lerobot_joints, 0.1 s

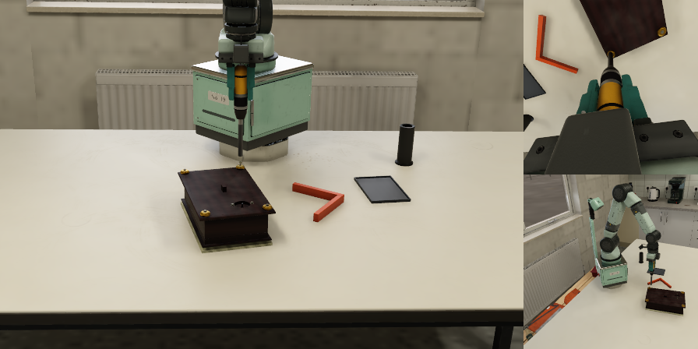R joints 38 13 -12 133 5 35 -8, 219 -279 260, 1 0 -100, -72 -70 0, 30. Camera 1315 -1418 710, -62 69 -38, 74 68 2
{"j1.pos": 37.8, "j2.pos": 12.8, "j3.pos": -12.1, "j4.pos": 132.9, "j5.pos": 4.9, "j6.pos": 34.6, "j7.pos": -8.1, "grip.pos": 32}

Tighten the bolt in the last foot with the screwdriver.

{"j1.pos": 37.8, "j2.pos": 12.7, "j3.pos": -12.2, "j4.pos": 132.8, "j5.pos": 4.8, "j6.pos": 34.7, "j7.pos": -8.0, "grip.pos": 0}
